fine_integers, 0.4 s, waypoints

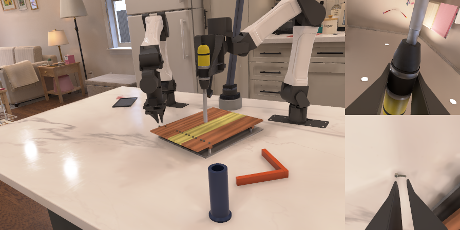R 319 -135 30, 1 1 -100, -51 86 0, 12. L 450 162 253, 96 29 1, -29 96 -3, 31. Camera 1110 585 411, -73 -60 -32, -61 79 -10
31936,-13516,2974,-8355,30168,115,1247,44974,16150,25256,-2572,15424,2078,3136

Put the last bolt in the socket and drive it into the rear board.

31966,-13448,2937,-18236,25539,100,1122,44938,16128,25213,-2541,15436,2064,2647
